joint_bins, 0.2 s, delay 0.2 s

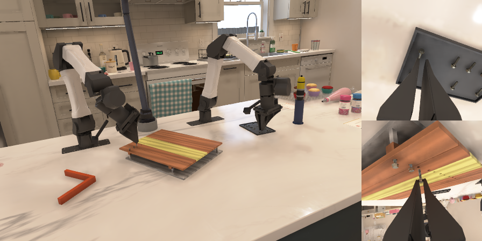R joints 20 -10 131 39 51 -59, 288 -132 67, 3 69 -73, -100 6 1, 6. L joints -25 14 111 53 97 68, 353 416 23, -1 13 -99, -100 -6 0, 8. Camera 1169 -317 412, -88 38 -30, 41 91 -7

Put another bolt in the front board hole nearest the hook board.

128 130 128 128 127 127 15 128 129 129 127 128 128 26
